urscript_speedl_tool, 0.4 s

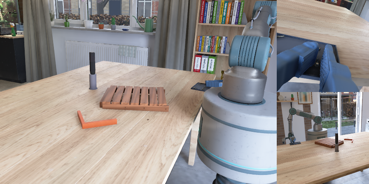R 434 384 1362, -84 18 51, 52 6 85, 9. Base. Camera 405, 1 32 95, 100 -3 0

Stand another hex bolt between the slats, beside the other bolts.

speedl(in_tool([-0.002, 0.001, 0.003, 0.00, 0.00, 0.00]), a=5)
rq_move(216)
set_base([0.000, 0.000, 0.000])
